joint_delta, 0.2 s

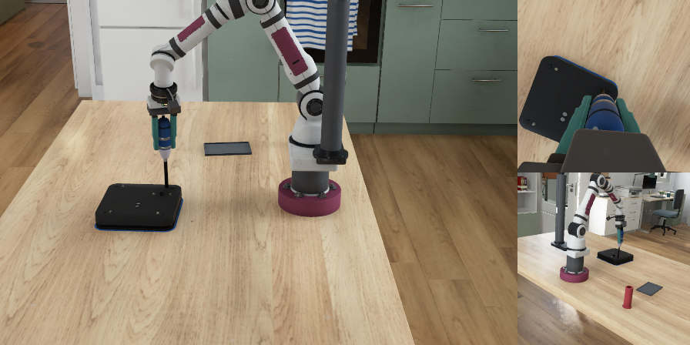R joints -4 22 106 -27 58 66, 390 -10 164, 4 -14 -99, -95 -31 0, 33. Camera 144 1802 893, 0 -91 -41, -100 0 1

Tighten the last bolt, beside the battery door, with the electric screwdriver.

R501503504504490502467
